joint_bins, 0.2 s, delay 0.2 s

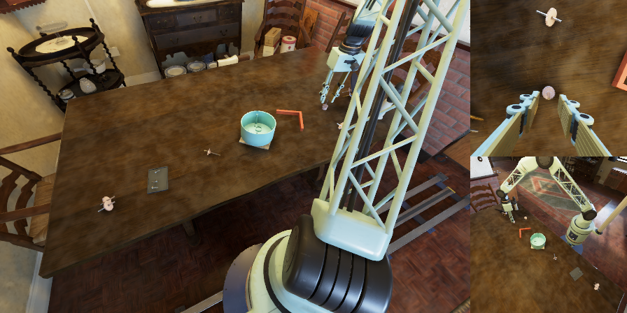R joints 46 47 86 0 47 -28, 643 -627 65, -1 1 -100, 31 95 1, 40. Torso joints 7. Base. Camera 49 180 670, 56 -25 -79, -41 -91 0

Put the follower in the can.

128 128 128 128 128 128 4 128 128 128 128
